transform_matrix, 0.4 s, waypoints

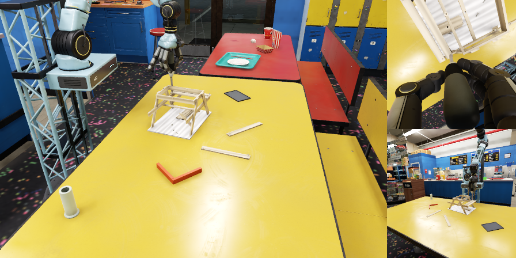R 493 158 244, -5 -3 -100, -70 -71 5, 23, tips 0 -20 175, 30 19 177, 0 26 178, -30 107 171. Base. Camera 826 -1326 729, -12 86 -49, 99 14 -1
matrix: 0.710 -0.702 -0.047 0.493 -0.704 -0.710 -0.029 0.158 -0.013 0.054 -0.998 0.244; gripper: 0.023; thumb: 0.000 -0.020 0.175; index: 0.030 0.019 0.177; middle: 0.000 0.026 0.178; ring: -0.030 0.107 0.171
base: 0.000 0.000 0.000

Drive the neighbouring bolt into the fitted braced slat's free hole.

matrix: 0.469 -0.882 -0.054 0.497 -0.883 -0.469 -0.015 0.159 -0.012 0.055 -0.998 0.244; gripper: 0.009; thumb: 0.000 0.004 0.165; index: 0.030 0.000 0.169; middle: 0.000 0.005 0.170; ring: -0.030 0.108 0.171
